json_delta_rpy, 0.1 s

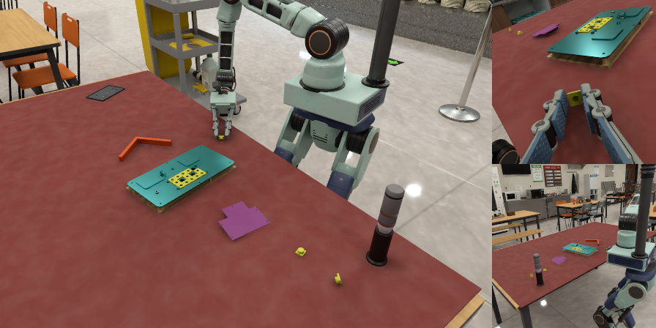R 261 -249 20, 72 60 -34, 64 -77 0, 22. Base. Camera 1086 568 671, -63 -54 -56, -65 76 -1

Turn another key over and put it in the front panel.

{"arm": {"grip": 0.09}}
